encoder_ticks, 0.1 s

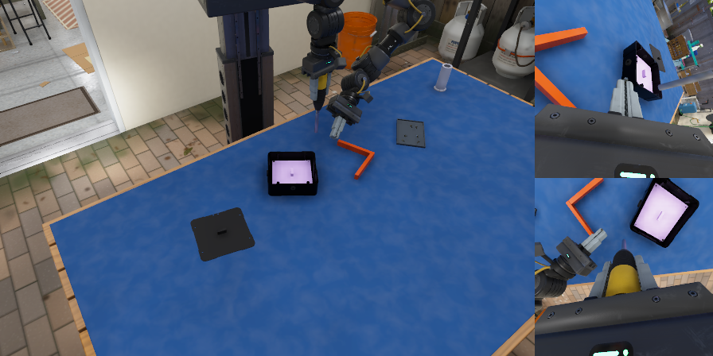R joints 98 -12 -110 92 -68 7 -6, 434 67 249, 1 0 -100, 34 -94 0, 36. L joints 37 45 -108 104 34 -16 -95, 438 134 79, 64 -64 -42, -35 -73 58, 2. Torso joints 848. Base. Camera 1324 -397 873, -68 23 -70, 33 94 -2
3167,1914,797,3093,1272,2129,1975,36,2474,2557,816,3236,2436,1868,972,2,848,0,0,2048

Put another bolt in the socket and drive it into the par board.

3169,1915,799,3095,1272,2130,1976,0,2451,2512,801,3202,2513,1900,754,0,848,0,0,2048
